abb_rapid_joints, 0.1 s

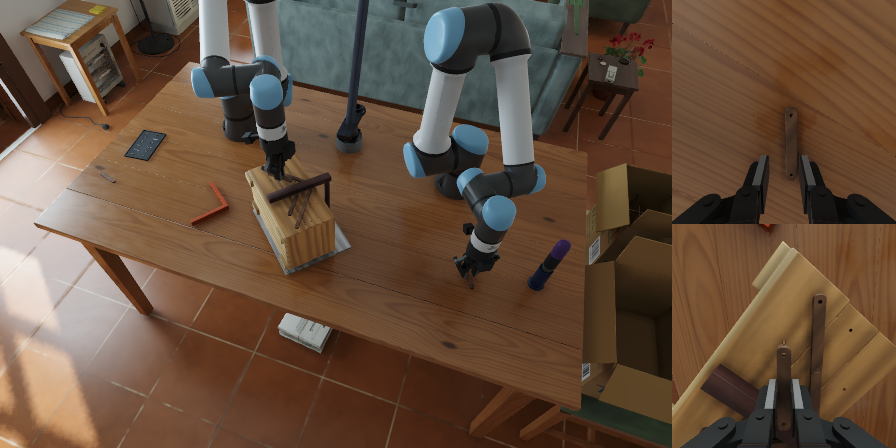R joints 28 0 106 106 89 -59, 423 -75 241, 0 2 -100, -100 7 0, 11. L joints -36 1 138 139 90 -5, 437 522 53, 0 -1 -100, -51 86 -1, 26. Camera 1204 375 1169, -57 -20 -80, -34 94 0
T_ROB_R: MoveAbsJ [27.6,0.4,105.7,106.4,89.1,-58.6], vmax, fine, tool0;
T_ROB_R: g_MoveTo 10.5;
T_ROB_L: MoveAbsJ [-35.5,1.0,138.0,139.1,90.0,-4.9], vmax, fine, tool0;
T_ROB_L: g_MoveTo 25.7;

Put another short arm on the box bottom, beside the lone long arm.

T_ROB_R: MoveAbsJ [27.8,0.4,105.8,106.5,89.6,-58.9], vmax, fine, tool0;
T_ROB_R: g_MoveTo 0.0;
